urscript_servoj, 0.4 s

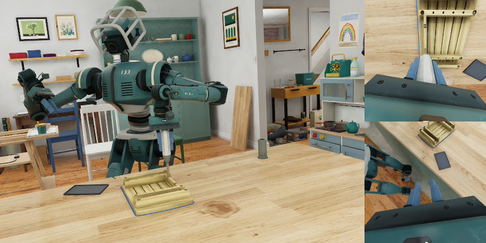R joints 46 52 -20 120 106 -96 136, 374 -174 303, 0 64 -77, 97 17 15, 24. L joints 41 71 -38 107 78 -98 -121, 404 392 157, 0 0 -100, 50 -86 0, 30. Torso joints 385. Base. Camera 1465 946 447, -90 -41 -16, -40 91 -8
servoj([0.8008, 0.9095, -0.3577, 2.0939, 1.8446, -1.6799, 2.3654]) # right
rq_move(200) # right
servoj([0.7112, 1.2429, -0.6616, 1.8727, 1.3646, -1.7153, -2.1158]) # left
rq_move(185) # left
set_torso([0.385])
set_base([0.000, 0.000, 0.0000])

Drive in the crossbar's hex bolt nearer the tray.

servoj([0.8042, 0.9069, -0.3604, 2.0921, 1.8431, -1.6810, 2.3668]) # right
servoj([0.6982, 1.2453, -0.6669, 1.8717, 1.3591, -1.6990, -2.1189]) # left
rq_move(255) # left
set_base([0.000, 0.000, 0.0001])
